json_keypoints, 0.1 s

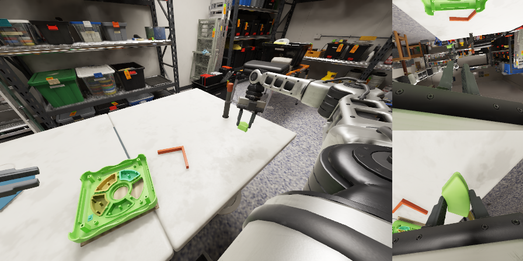R 368 -543 141, -9 27 -96, -80 -60 -10, 43. L 437 122 257, 3 -93 -35, 93 -10 34, 17. Base. Head -38 38. Camera 108 -53 499, 62 -49 -61, -62 -79 0
{"right": {"points": [378.7, -576.1, 255.7, 392.9, -524.5, 143.9, 343.0, -562.0, 137.8]}, "left": {"points": [434.2, 234.3, 299.7, 454.6, 120.2, 263.5, 420.1, 124.0, 250.8]}, "base": [0.0, 0.0, 0.000], "head": [-0.664, 0.662]}

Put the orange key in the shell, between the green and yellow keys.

{"right": {"points": [385.9, -537.5, 259.5, 397.7, -478.1, 152.9, 353.5, -500.3, 147.3]}, "left": {"points": [444.1, 209.5, 266.6, 462.1, 89.6, 259.5, 429.2, 91.3, 242.9]}, "head": [-0.661, 0.662]}
